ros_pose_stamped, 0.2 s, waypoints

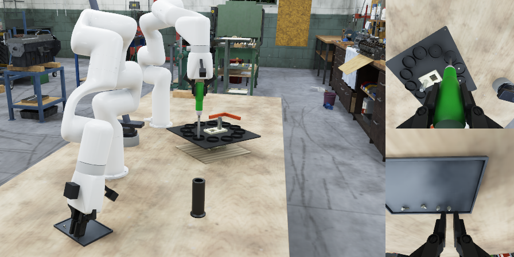R 154 -764 41, -15 -27 -95, 87 -49 0, 12. L 348 -90 293, 1 -1 -100, -95 -30 -1, 34. Camera 630 -1581 596, -19 94 -29, 98 21 2
right_pose: {position: {x: 0.1541, y: -0.7638, z: 0.0412}, orientation: {x: 0.851, y: 0.501, z: -0.134, w: 0.080}}
right_gripper: {position: 0.0117}
left_pose: {position: {x: 0.3481, y: -0.0900, z: 0.2934}, orientation: {x: 0.807, y: -0.591, z: 0.008, w: 0.001}}
left_gripper: {position: 0.0340}

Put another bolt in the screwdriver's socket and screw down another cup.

right_pose: {position: {x: 0.1530, y: -0.7638, z: 0.0417}, orientation: {x: 0.851, y: 0.502, z: -0.133, w: 0.081}}
right_gripper: {position: 0.0110}
left_pose: {position: {x: 0.3455, y: -0.0905, z: 0.2904}, orientation: {x: 0.806, y: -0.592, z: 0.010, w: 0.003}}
left_gripper: {position: 0.0000}
